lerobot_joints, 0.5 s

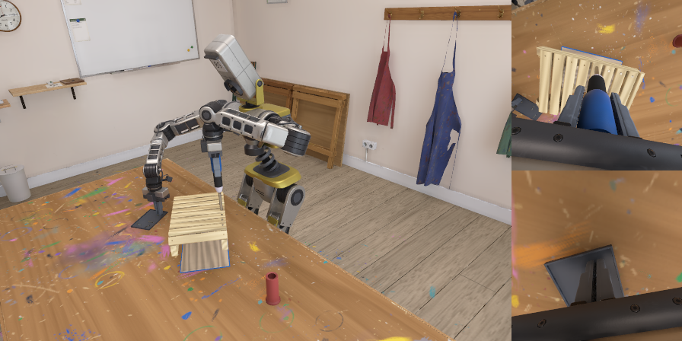R joints 69 40 -91 91 -107 76 25, 456 -188 15, 0 0 -100, -47 88 0, 2. L joints 110 55 -85 111 -71 106 27, 381 231 333, 1 0 -100, 52 85 1, 36. Torso joints 394. Base. Camera 992 1244 868, -55 -72 -42, -77 63 -6
{"right_j1.pos": 69.0, "right_j2.pos": 40.0, "right_j3.pos": -91.4, "right_j4.pos": 90.7, "right_j5.pos": -107.0, "right_j6.pos": 75.6, "right_j7.pos": 25.4, "right_grip.pos": 2, "left_j1.pos": 110.4, "left_j2.pos": 55.3, "left_j3.pos": -84.6, "left_j4.pos": 111.1, "left_j5.pos": -70.9, "left_j6.pos": 106.0, "left_j7.pos": 27.5, "left_grip.pos": 33, "t1.pos": 394.2, "forward.pos": 0.0, "left.pos": 0.0, "turn_left.pos": 0.0}

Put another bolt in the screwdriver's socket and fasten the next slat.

{"right_j1.pos": 69.7, "right_j2.pos": 41.3, "right_j3.pos": -90.4, "right_j4.pos": 92.6, "right_j5.pos": -105.8, "right_j6.pos": 75.8, "right_j7.pos": 24.3, "right_grip.pos": 4, "left_j1.pos": 110.6, "left_j2.pos": 55.3, "left_j3.pos": -84.4, "left_j4.pos": 110.7, "left_j5.pos": -70.2, "left_j6.pos": 106.6, "left_j7.pos": 27.3, "left_grip.pos": 24, "t1.pos": 394.0, "forward.pos": -0.1, "left.pos": 0.0, "turn_left.pos": 0.0}
